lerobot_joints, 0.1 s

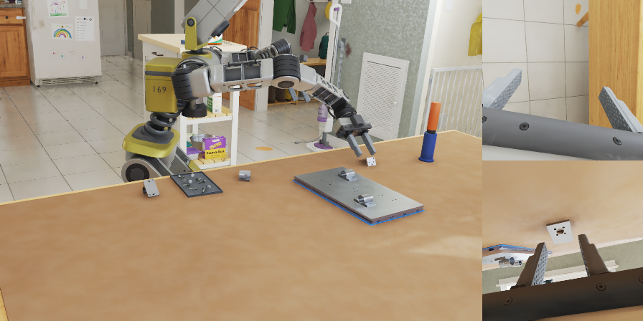R joints 104 9 -127 69 -112 89 -58, 609 -207 795, 40 -69 -60, 86 50 0, 44. L joints 78 62 -62 131 73 -95 87, 417 227 857, 45 -1 -89, 35 -92 19, 110. Torso joints 226. Base. Camera 316 -1735 1285, -6 94 -34, 100 8 4
{"right_j1.pos": 103.7, "right_j2.pos": 8.8, "right_j3.pos": -127.1, "right_j4.pos": 69.2, "right_j5.pos": -111.6, "right_j6.pos": 88.7, "right_j7.pos": -58.3, "right_grip.pos": 40, "left_j1.pos": 78.2, "left_j2.pos": 62.2, "left_j3.pos": -61.7, "left_j4.pos": 130.8, "left_j5.pos": 72.8, "left_j6.pos": -95.0, "left_j7.pos": 86.8, "left_grip.pos": 100, "t1.pos": 225.7, "forward.pos": 0.0, "left.pos": 0.0, "turn_left.pos": 0.0}

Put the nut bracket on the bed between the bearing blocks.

{"right_j1.pos": 102.3, "right_j2.pos": 9.0, "right_j3.pos": -127.7, "right_j4.pos": 68.0, "right_j5.pos": -112.5, "right_j6.pos": 87.3, "right_j7.pos": -58.2, "right_grip.pos": 40, "left_j1.pos": 78.2, "left_j2.pos": 62.2, "left_j3.pos": -61.7, "left_j4.pos": 130.8, "left_j5.pos": 72.9, "left_j6.pos": -95.1, "left_j7.pos": 86.8, "left_grip.pos": 100, "t1.pos": 225.6, "forward.pos": 0.0, "left.pos": 0.0, "turn_left.pos": 0.0}
